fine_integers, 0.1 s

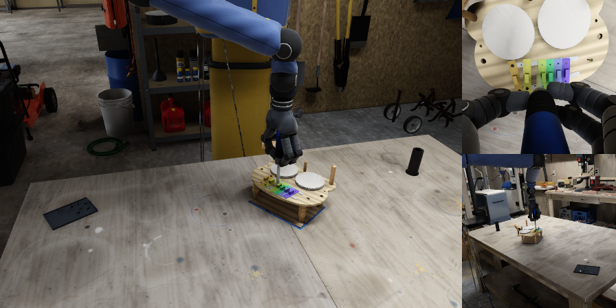R 732 129 189, 2 1 -100, 82 57 2, 15, tips 0 -21 158, 15 18 160, -15 15 159. Base. Camera 1749 16 793, -87 -3 -50, -4 100 0
73245,12916,18902,14552,27690,235,1451,0,-2053,15820,1517,1798,15968,-1517,1498,15947,0,0,0

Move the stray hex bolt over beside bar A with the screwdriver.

73502,13206,18884,14547,27678,279,46,0,-448,14857,1517,202,15077,-1517,342,15361,1,0,-2
